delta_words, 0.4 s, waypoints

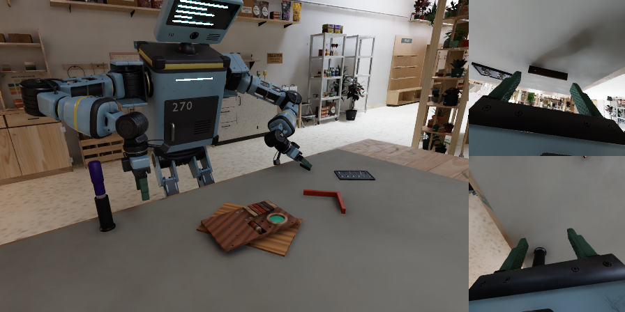R -298 350 743, 0 100 1, 49 1 -87, 76. L 320 439 1204, 71 66 24, -32 0 95, 95. Base. Camera 472, -1 31 95, 100 3 0

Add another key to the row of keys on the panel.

R right 0 L right 1 down 1 away 1 tipaway 1 tipright 1 B500500500
